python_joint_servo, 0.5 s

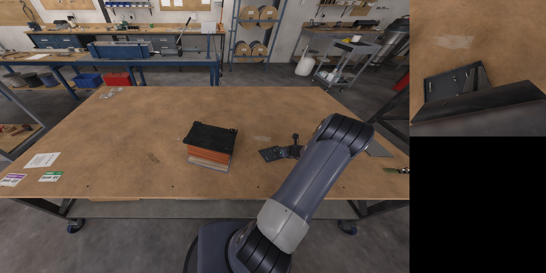R joints 43 57 82 81 31 54, 580 -326 20, 72 4 -69, 18 -97 14, 6. Torso joints 430. Base. Head 0 45. Camera 22 152 698, 70 0 -71, 0 -100 0
arm.servo_j([0.749, 0.999, 1.422, 1.414, 0.543, 0.942])
arm.gripper.move(0.006)
torso.move(0.430)
base.move(0.000, 0.000, 0.000)
head.move(-0.001, 0.792)

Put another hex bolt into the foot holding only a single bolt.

arm.servo_j([0.747, 0.971, 1.426, 1.383, 0.555, 0.954])
arm.gripper.move(0.000)
